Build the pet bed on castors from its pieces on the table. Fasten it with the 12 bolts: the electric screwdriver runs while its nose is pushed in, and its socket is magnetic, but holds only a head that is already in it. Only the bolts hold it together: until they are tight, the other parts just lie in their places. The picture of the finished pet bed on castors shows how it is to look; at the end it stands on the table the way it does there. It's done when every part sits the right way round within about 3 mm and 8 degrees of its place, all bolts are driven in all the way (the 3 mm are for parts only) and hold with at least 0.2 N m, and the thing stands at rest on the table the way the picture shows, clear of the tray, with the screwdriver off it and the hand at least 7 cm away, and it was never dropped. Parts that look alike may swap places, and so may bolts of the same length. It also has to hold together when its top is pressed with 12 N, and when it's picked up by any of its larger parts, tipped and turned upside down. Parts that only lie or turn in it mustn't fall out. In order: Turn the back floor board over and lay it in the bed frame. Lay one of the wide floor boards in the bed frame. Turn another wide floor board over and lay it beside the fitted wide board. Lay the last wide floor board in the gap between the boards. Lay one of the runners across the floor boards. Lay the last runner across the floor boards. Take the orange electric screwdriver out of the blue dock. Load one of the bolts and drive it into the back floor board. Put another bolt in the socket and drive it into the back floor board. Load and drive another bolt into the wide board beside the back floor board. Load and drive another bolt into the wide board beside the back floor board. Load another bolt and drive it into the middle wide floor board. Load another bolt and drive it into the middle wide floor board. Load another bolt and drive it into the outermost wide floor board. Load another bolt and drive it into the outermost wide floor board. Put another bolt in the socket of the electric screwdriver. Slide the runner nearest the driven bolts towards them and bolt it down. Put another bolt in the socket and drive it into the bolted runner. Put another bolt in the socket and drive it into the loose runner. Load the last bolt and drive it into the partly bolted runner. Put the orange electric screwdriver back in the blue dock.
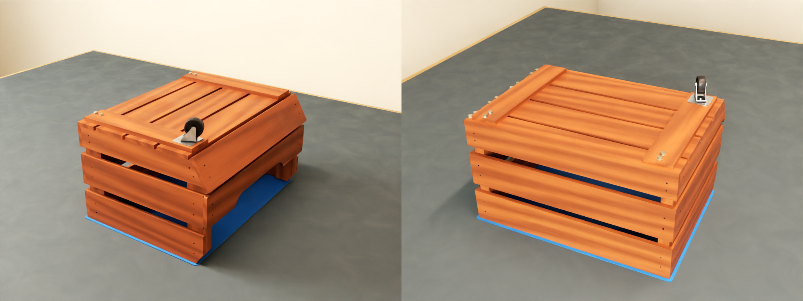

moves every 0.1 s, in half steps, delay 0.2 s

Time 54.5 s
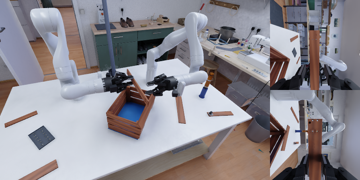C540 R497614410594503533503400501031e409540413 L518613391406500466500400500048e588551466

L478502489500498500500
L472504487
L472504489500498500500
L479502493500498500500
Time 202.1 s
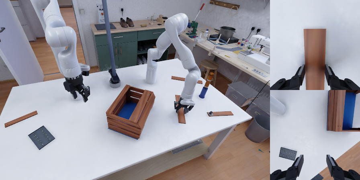C540 R430628387500600500592500461059e391524451 L590697424501600501401501516048e557551452

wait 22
L500496500
L500492500
L498478498498500502500
L494464497499498504500
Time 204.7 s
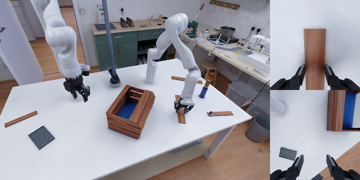C540 R430628387500600500592500461059e391524451 L590696425501600501401501516048e556551452

L485450490497496510500
L470442486496494517500e500472534
R504500500500504498500 L455432479493492523500
R508500497501508494500 L446428474492492529500
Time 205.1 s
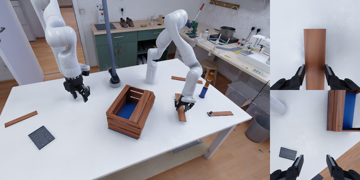C540 R430628387500600500592500461059e391524451 L588688423495600499401496514048e556545459

R518496496506522487500 L442426473492492531500
R531492492511536478500 L440424473492490533500
R545490490517548472500 L440424473492490533500
R553490489522556467507 L440426473492492533500
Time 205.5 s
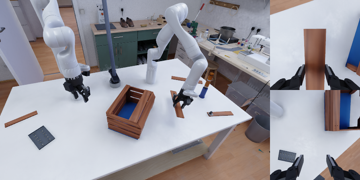C540 R432628386505600502589497454059e391524450 L578675419479597493403479509048e558541466

R557488489528560466500 L440428473494492533500e508492517
R555486487532558468500 L444426471494490533500
R555488487536556469500 L442428471494492533500
R555490487541554471500 L440428469494492535500
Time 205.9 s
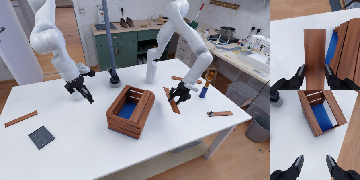C540 R443625384529595510562490423059e391525446 L565658413458590485409458504048e560537472

R555490485545552472500 L438430469494492535500
R555490485549550472500 L438432471495492537500
R557488487551548474500 L434440472495492541500
R559486489553546475500 L432450468495492543500
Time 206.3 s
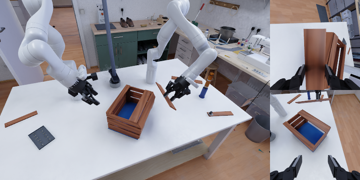C540 R456623381556580521522510403066e391528433 L550641406437574478424435500048e563536475

R559486489558542477500 L430456468495492545500
R555488489562536476500 L426456469495492545500
R555488491564532478500 L425456467497494545500
R555488491564530480500 L421456463498494547500e513528460
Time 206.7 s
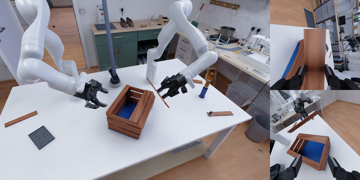C540 R467620379574562527497542409066e391532424 L537631401421555473443418499048e566538473

R555486489566526480500 L421456463498494547500
R553486487568522479500 L423454465497496545500
R551488486568516481500 L434458468497498541500
R551488488568512481500e516554432 L444466473498498536500
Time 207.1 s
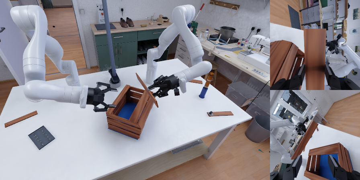C540 R480617376589532533489584446066e392542406 L519620392408523468476403499048e569544464

R551488492559508485500 L463478480499498526500
R552492498547504488500 L481490490500500514500
R547494504529502492500 L493498495
R540500511514502496500
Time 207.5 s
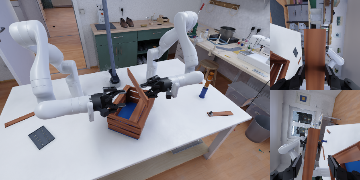C540 R491614374594507534497599489066e396552394 L509613387405502468498400500048e571549458

R526498511504502498500
R515500508
hold
hold
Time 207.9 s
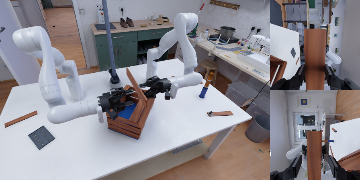C540 R498614376594500534500600500066e398553393 L508613387405501468499400500048e571550458

hold
R500500500
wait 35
R502500502
R508500503
R519500506
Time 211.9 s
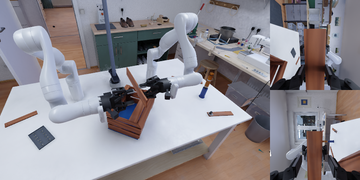C540 R499614376594501534500600499066e399553393 L508613387405501468499400500048e571550458

R527500509
R531500508502502500500
R529500508
R519500506
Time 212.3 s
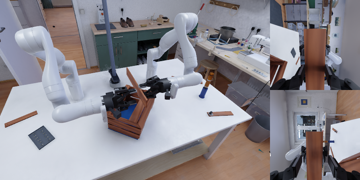C540 R503614377594500534500600500066e401553393 L508613387405501468499400500048e571550458

R511496505
hold
R502498502
hold
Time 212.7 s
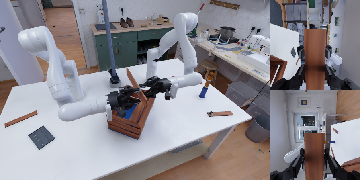C540 R507613378594500533500600500066e402553394 L508613387405501468499400500048e571550458

hold
R500500500
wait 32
R500500500500500500460
R500500500500500500460
R500500500500500500460
R500500500500500500460
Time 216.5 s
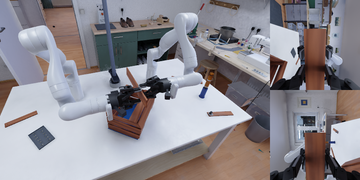C540 R507613378594500533500600500050e402553394 L508613387405501468499400500048e571550458

R500500502500500500490
R500500502500500500490
R500500500500500500490
hold
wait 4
